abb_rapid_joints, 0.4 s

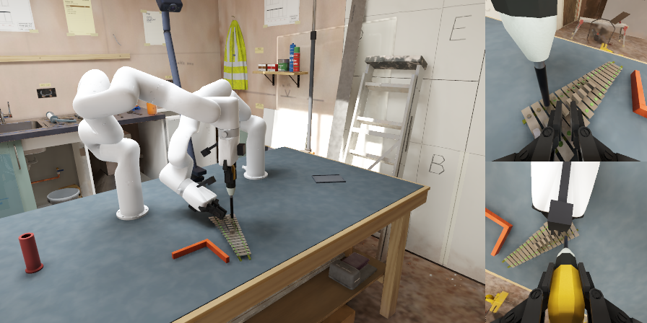R joints 124 -35 -74 129 -37 66 33, 380 -58 191, 0 0 -100, -59 80 0, 33. L joints 100 44 -26 107 -52 62 146, 359 -103 47, 83 36 -43, 44 -90 9, 12. Camera 1304 -710 613, -75 58 -31, 61 79 -2
T_ROB_R: MoveAbsJ [123.9,-34.8,-74.4,128.9,-36.7,66.3,32.8], vmax, fine, tool0;
T_ROB_R: g_MoveTo 32.5;
T_ROB_L: MoveAbsJ [100.2,44.3,-26.3,107.5,-52.3,62.2,145.7], vmax, fine, tool0;
T_ROB_L: g_MoveTo 11.9;

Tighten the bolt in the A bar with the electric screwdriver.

T_ROB_R: MoveAbsJ [124.2,-34.5,-75.1,129.4,-36.9,65.9,32.8], vmax, fine, tool0;
T_ROB_R: g_MoveTo 22.8;
T_ROB_L: MoveAbsJ [100.0,44.7,-26.0,107.8,-52.3,61.4,146.1], vmax, fine, tool0;
T_ROB_L: g_MoveTo 12.0;
